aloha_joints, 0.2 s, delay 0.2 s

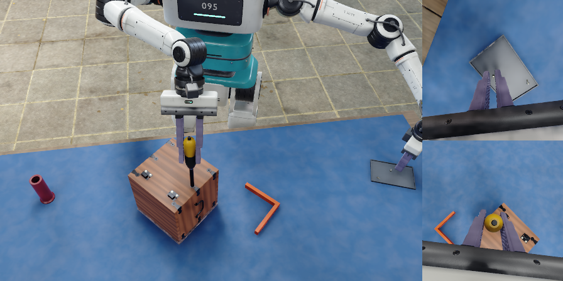R joints 110 0 -99 59 -90 75 -128, 637 38 351, 46 7 -88, 14 -99 0, 30. L joints 36 82 -62 53 -79 66 24, 313 712 32, 0 -1 -100, 84 -54 0, 12. Torso joints 390. Base. Camera 1166 181 1091, -62 -11 -78, -17 98 1
[0.626, 1.429, -1.080, 0.921, -1.385, 1.148, 0.419, 0.09, 1.920, 0.005, -1.735, 1.033, -1.565, 1.304, -2.234, 0.23, 0.390, 0.000, 0.000, 0.000]

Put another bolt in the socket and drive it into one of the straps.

[0.629, 1.426, -1.080, 0.918, -1.388, 1.150, 0.419, 0.09, 1.910, 0.003, -1.738, 1.029, -1.564, 1.300, -2.236, 0.00, 0.390, 0.000, 0.000, 0.000]
